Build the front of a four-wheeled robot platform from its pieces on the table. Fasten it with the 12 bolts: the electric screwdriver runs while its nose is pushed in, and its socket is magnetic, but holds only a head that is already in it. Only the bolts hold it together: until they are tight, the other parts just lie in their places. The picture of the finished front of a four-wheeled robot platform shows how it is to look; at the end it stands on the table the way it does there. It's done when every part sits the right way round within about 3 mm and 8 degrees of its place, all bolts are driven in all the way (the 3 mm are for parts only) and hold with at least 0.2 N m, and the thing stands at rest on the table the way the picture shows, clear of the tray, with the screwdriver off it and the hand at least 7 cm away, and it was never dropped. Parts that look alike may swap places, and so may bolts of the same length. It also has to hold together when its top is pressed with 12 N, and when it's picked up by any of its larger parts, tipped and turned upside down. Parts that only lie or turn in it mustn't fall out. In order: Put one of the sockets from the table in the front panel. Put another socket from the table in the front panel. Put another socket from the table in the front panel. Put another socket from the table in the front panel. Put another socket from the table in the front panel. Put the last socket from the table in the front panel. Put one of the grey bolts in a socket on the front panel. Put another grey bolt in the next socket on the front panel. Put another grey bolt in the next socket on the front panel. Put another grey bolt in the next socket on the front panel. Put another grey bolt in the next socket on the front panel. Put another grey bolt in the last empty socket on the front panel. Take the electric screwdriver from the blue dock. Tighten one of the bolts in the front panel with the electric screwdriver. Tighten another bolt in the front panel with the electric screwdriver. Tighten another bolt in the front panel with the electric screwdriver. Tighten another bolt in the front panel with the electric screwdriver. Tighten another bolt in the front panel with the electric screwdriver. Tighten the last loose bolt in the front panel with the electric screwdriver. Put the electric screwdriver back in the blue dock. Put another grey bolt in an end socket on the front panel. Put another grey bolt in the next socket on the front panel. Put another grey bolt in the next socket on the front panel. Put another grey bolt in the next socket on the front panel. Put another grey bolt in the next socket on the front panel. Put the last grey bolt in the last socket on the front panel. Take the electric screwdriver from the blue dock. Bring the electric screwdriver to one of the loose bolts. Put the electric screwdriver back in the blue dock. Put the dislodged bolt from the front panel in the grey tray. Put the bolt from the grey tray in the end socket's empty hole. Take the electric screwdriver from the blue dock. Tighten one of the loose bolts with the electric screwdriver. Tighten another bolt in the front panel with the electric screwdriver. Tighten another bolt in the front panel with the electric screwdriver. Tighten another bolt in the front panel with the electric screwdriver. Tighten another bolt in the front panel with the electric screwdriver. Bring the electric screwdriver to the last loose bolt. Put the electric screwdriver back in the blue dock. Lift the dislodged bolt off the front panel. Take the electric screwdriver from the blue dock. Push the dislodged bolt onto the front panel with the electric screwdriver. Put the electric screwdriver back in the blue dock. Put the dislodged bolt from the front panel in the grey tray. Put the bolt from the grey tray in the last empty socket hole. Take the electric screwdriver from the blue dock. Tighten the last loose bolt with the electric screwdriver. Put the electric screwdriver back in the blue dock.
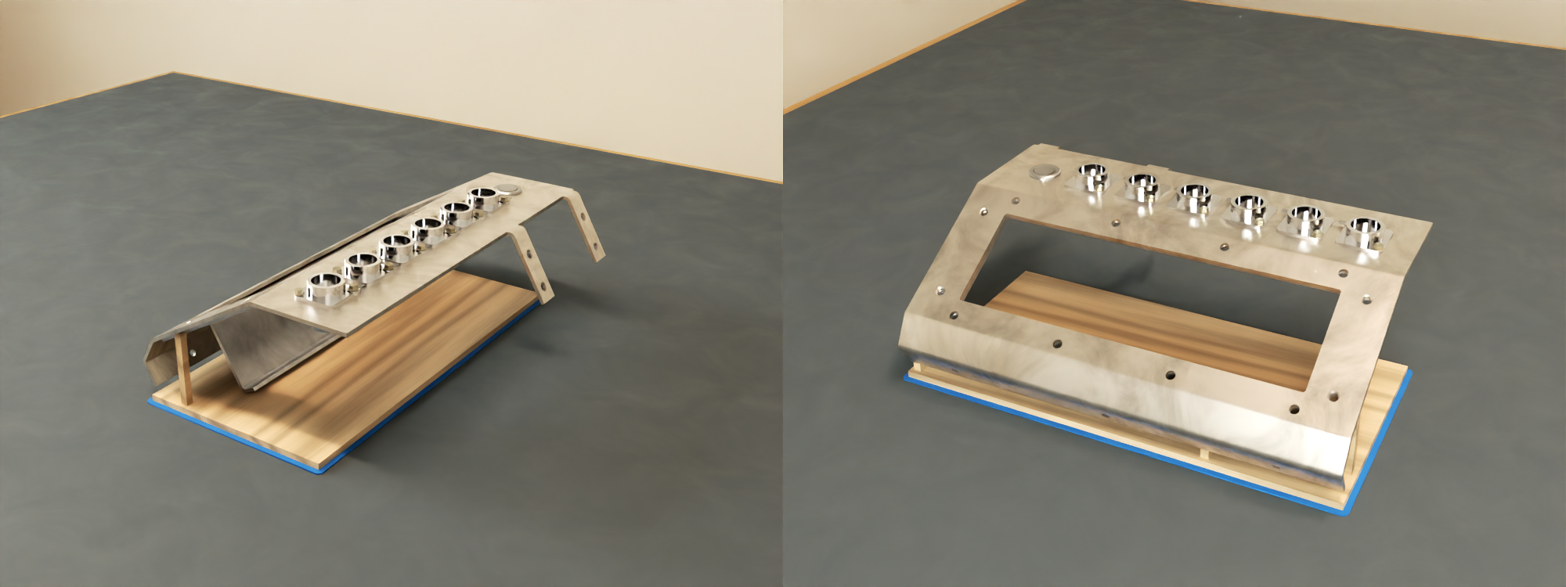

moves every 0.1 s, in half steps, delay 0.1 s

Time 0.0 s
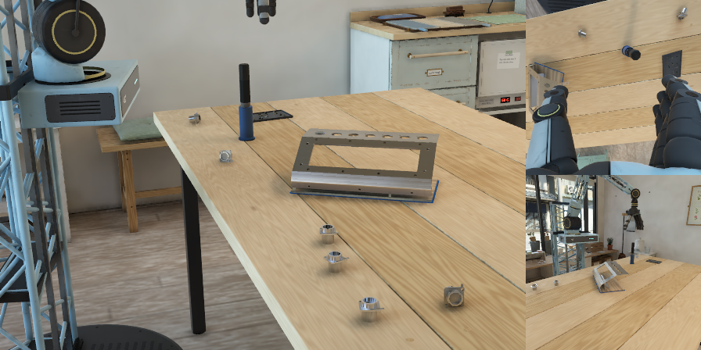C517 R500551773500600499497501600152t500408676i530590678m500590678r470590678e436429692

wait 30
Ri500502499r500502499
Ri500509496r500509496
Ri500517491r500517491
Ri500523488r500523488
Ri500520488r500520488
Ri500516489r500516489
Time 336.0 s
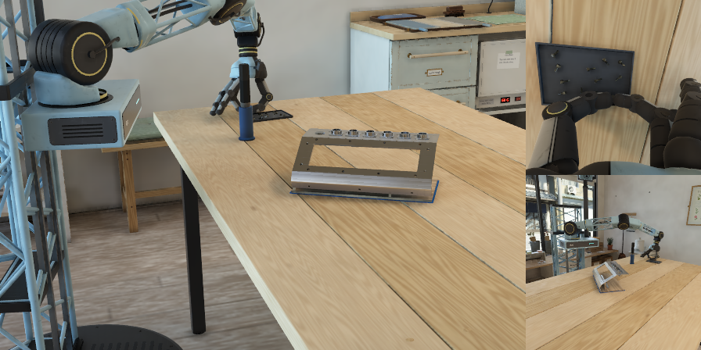C517 R488638857500596472407490464000t500487658i530614666m500510660r470613665e471539766

hold
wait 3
Rm500497498
R497502500i500499501r500499501
R496504502t500502499i500498501r500498502
R497504503i500497502
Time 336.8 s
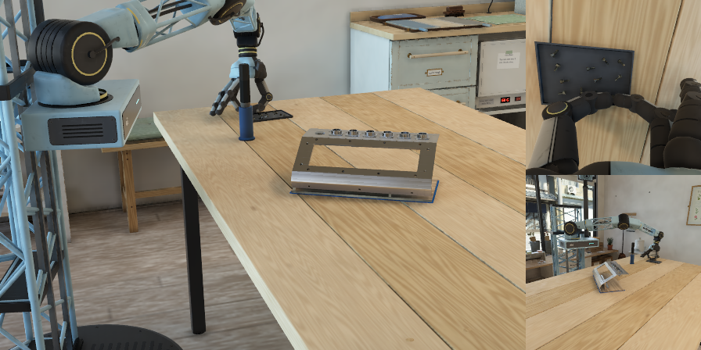C517 R488638857500596472407490464000t500487658i530614666m500510660r470613665e471539767

Rr500498502
R499498502
R497498503
R497498503
R497498503r500499500
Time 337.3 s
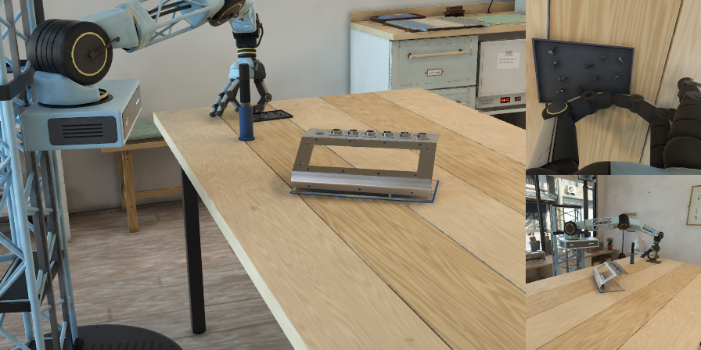C517 R487639858500596472407490464000t500487658i530611668m500510660r470611668e470539767

hold
R497498500
R497498500
hold
R499498502
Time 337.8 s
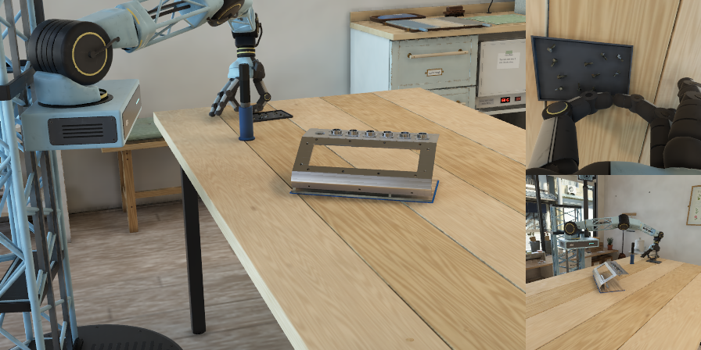C517 R487638859500596472407490464000t500487658i530611668m500510660r470610668e469539768

R499498502
R497498503
hold
hold
R500498500
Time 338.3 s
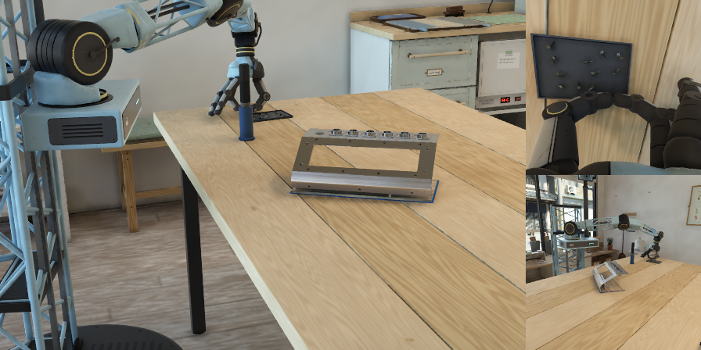C517 R486638859500596472407490464000t500487658i530611668m500510660r470610668e469540768

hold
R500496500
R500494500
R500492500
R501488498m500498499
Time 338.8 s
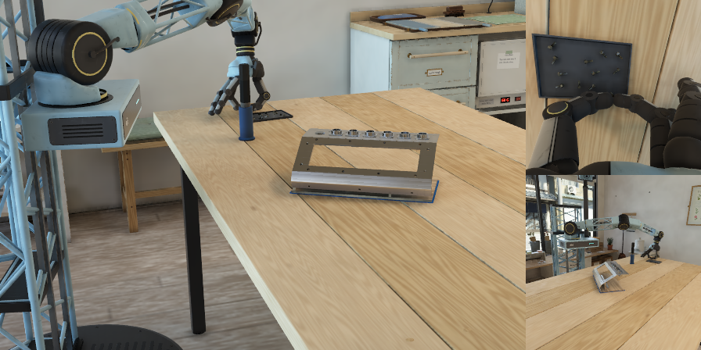C517 R486637859500596472407490464000t500488657i530611668m500509660r470610668e469539768

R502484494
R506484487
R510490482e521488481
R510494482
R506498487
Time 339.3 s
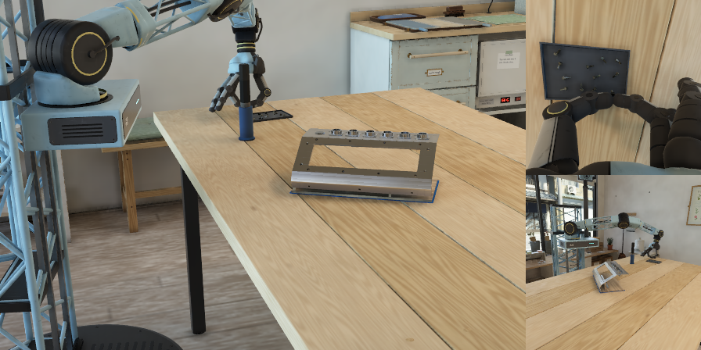C517 R488634857500596472407490464000t500488657i530611668m500509660r470610668e471536766

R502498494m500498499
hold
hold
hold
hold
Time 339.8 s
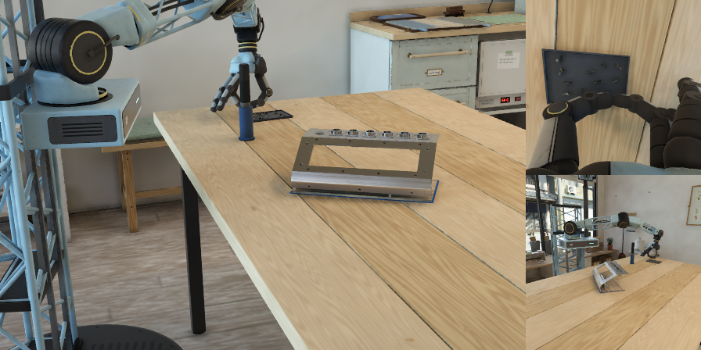C517 R488634856500596472407490464000t500488657i530611668m500509659r470610668e473535764

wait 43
R503498500503500500500
R508496496516500500500
R514498493528500500500
R515506489537502500500
R508512494534502500500
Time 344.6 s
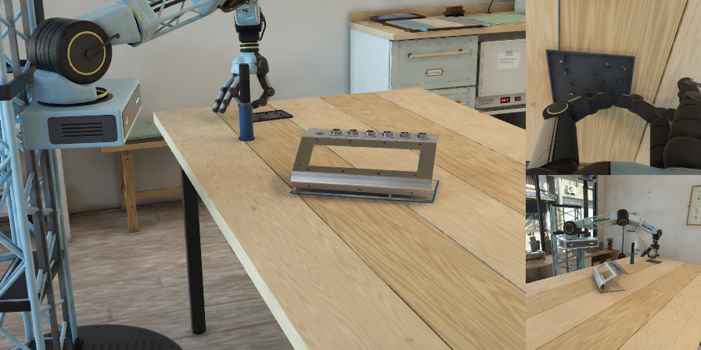C517 R490634855501599486407495463000t500488657i530611668m500509659r470610668e479530758

R501512496523500501500
R500508497512500502500
hold
hold
hold
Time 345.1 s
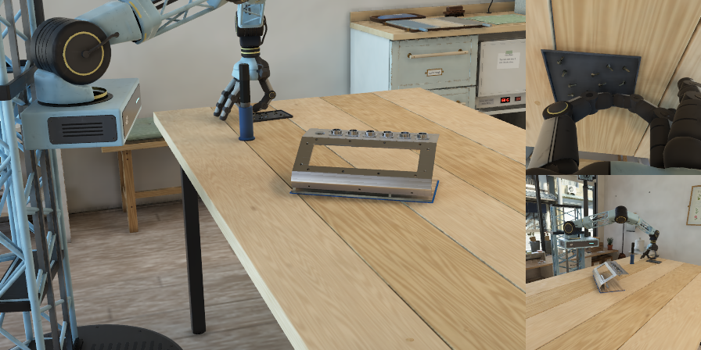C517 R491636855500600500407500464000t500488657i530611668m500509659r470610668e486524748

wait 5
R501500498
R501502496
R501502496
R501502496
R502502494
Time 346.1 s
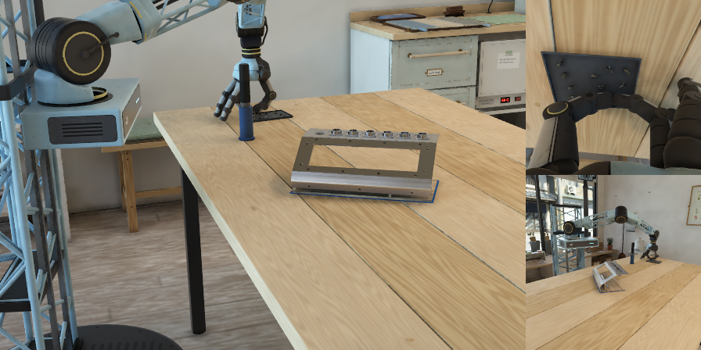C517 R491637855500600500407500464000t500488657i530611668m500509659r470610668e487524747

R502504494
R502504494
R499504494
R501502496r500501500
R500500497t500498500i500506496m500501500r500506496
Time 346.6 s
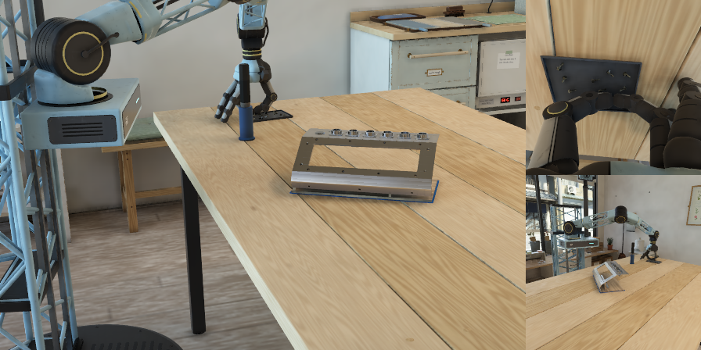C517 R492638853500600500407500464000t500488657i530611668m500509659r470610668e488524746

Rt500496500i500511491m500505500r500511492
Rt500495501i500513490m500506501r500513490
hold
hold
hold
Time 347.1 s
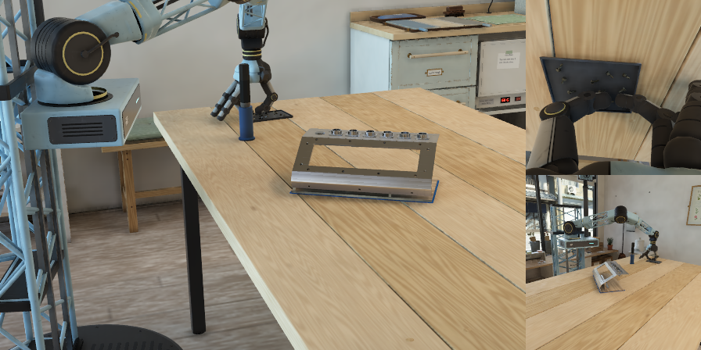C517 R492638853500600500407500464006t500484658i530624658m500514660r470624658e488524746

Rt500499500m500501500
R500496500
R501490498
R500484500
R496478505
R494480513e495500506
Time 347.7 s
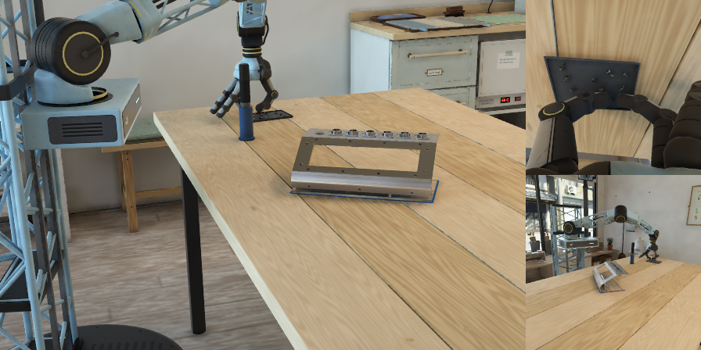C517 R492636853500600500407500464009t500483658i530625657m500515660r470625657e488523746

R492488522
R491496526
R490494528
R488494527
R488496527
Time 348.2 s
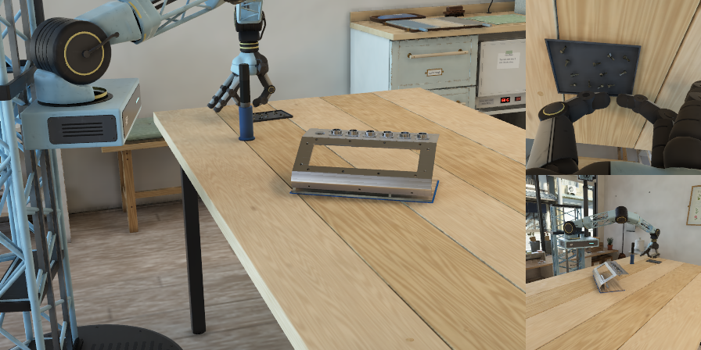C517 R489633859500600500407500464009t500483658i530625657m500515660r470625657e485524750

R492500522
R494500516
R498500509
hold
hold
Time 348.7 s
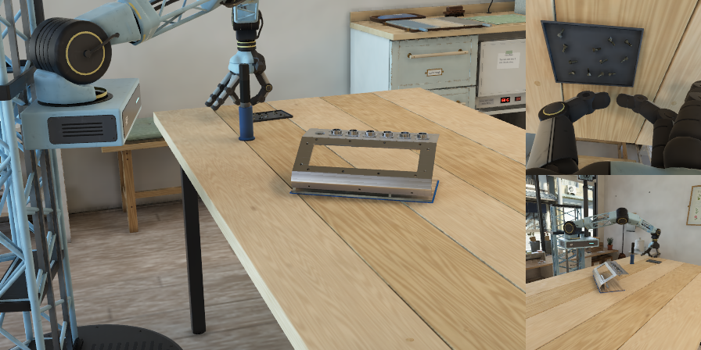C517 R487633864500600500407500464009t500483658i530625657m500515660r470625657e481526754

R500498500
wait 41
R505496497500502500500
R519488493503508500500
R538484485504520501500
R566492474510544503500e533490457
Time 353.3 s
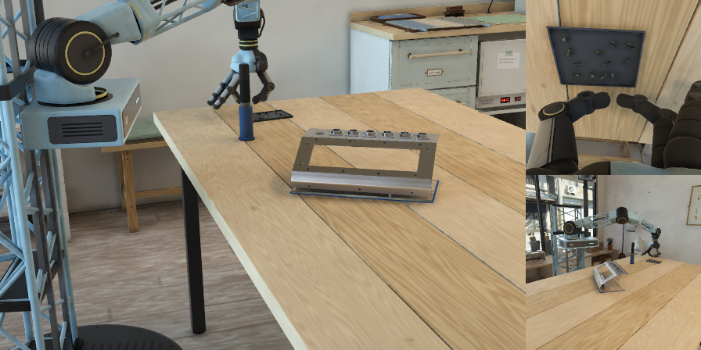C517 R490631863500600501405501468009t500483658i530625657m500515660r470625657e482525753

R582504467515562504500
R589512462514564502500
R576516465513550500500
R550522477507526501500
R527520486
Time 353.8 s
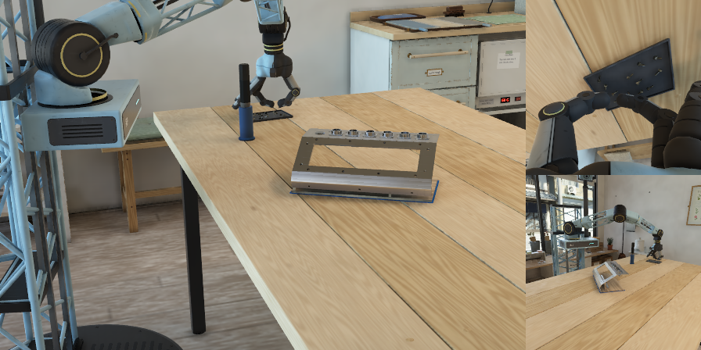C517 R511634855502599512401500516009t500483658i530625657m500515660r470625657e490522742

R508510496
R501502498500500500500
hold
hold
hold
hold
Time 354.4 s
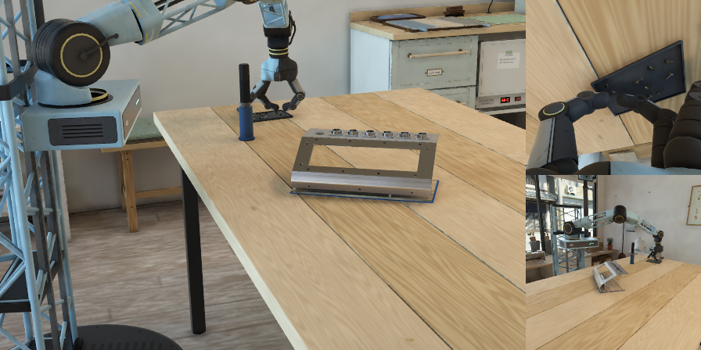C517 R513636854501599512401499517009t500483658i530625657m500515660r470625657e492523740

hold
R500500500
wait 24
Rt500501500m500499500
R500504500i500499500m500498499r500499501
R501512498t500502499i500497502r500497503
R501516498i500496503m500498499r500496504
R500514500t500501500i500502499m500500501r500500499e506512499
R500508500m500500501
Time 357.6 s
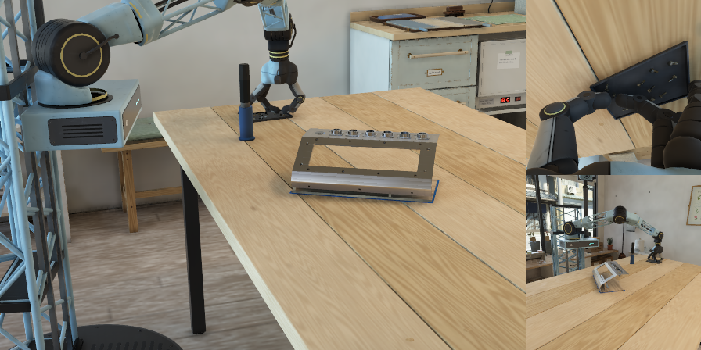C517 R513638854501599512401499517005t500484657i530622659m500513659r470622659e492525741

R501506498i500502499r500504496
Ri500500499
R498502499i500501499r500505496
Rr500505496
hold
